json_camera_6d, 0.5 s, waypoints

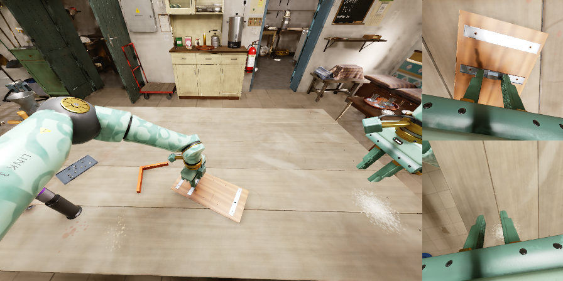R 407 79 361, 0 73 68, 2 -68 73, 28. L -67 175 612, 0 73 68, 43 -61 66, 33. Base. Camera 1336, 0 -73 -68
{"right": {"position": [0.407, 0.079, 0.361], "rotation": [-1.000, -0.012, 0.012, 0.017, -0.682, 0.732], "gripper": 0.028}, "left": {"position": [-0.067, 0.175, 0.612], "rotation": [-0.902, -0.294, 0.316, 0.432, -0.612, 0.662], "gripper": 0.033}, "base": [0.000, 0.000, 0.000]}

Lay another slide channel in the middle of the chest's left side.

{"right": {"position": [0.407, 0.079, 0.361], "rotation": [-1.000, -0.012, 0.012, 0.017, -0.682, 0.732], "gripper": 0.028}, "left": {"position": [-0.109, 0.140, 0.559], "rotation": [-0.997, -0.049, 0.052, 0.071, -0.679, 0.731], "gripper": 0.040}, "base": [0.000, 0.000, 0.000]}
